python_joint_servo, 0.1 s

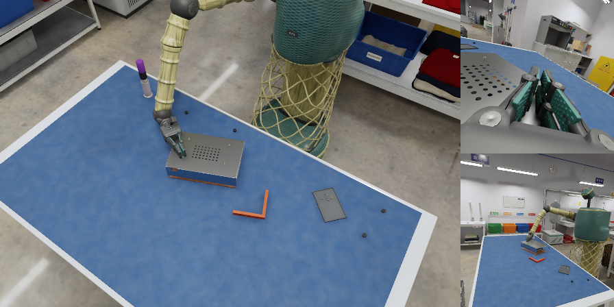R joints 106 12 4 81 -76 73 24, 929 -114 879, 49 87 -4, 87 -50 -2, 6. Torso joints 646. Base. Camera 1575 585 2132, -49 -33 -81, -56 83 -1
arm.servo_j([1.858, 0.202, 0.069, 1.406, -1.318, 1.274, 0.414])
arm.gripper.move(0.006)
torso.move(0.646)
base.move(0.000, 0.000, 0.000)

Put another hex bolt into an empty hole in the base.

arm.servo_j([1.858, 0.200, 0.067, 1.407, -1.319, 1.269, 0.417])
arm.gripper.move(0.020)
